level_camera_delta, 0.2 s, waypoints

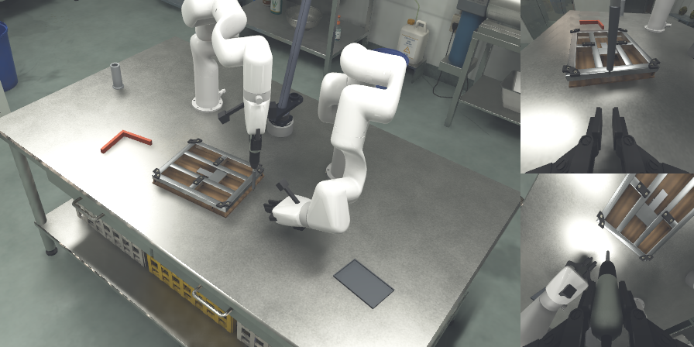R 19 949 1238, 0 100 -1, -12 1 99, 31. L 80 1164 1176, -65 44 62, 68 -4 73, 14. Camera 1989, 2 66 75, 100 -3 0

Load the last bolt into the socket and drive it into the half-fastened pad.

R479496530500500500469 L503479499501489476540
